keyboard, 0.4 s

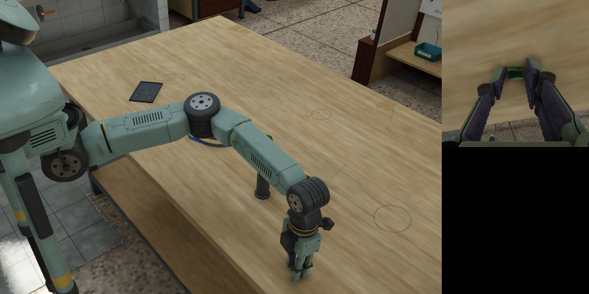R 185 906 664, 0 100 1, 42 0 -91, 29. Base. Camera 927, 0 62 78, 100 0 0

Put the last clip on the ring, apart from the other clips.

> x5
